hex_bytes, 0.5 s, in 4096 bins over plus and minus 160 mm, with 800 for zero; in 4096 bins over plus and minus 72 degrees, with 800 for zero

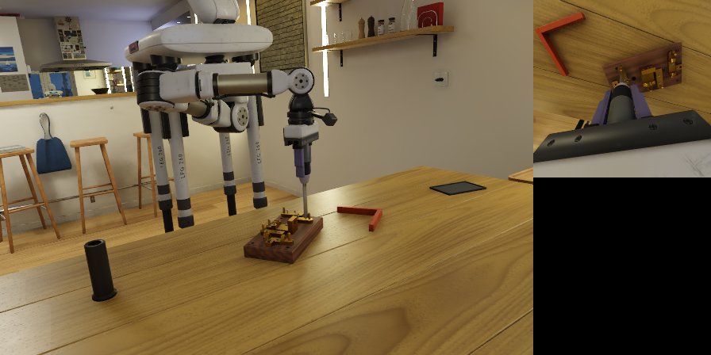R 78 226 960, -1 100 0, -48 -1 -88, 31. Base. Camera 399, -2 24 97, 100 7 0

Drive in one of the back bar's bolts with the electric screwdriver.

808808808800800800FF4800800800
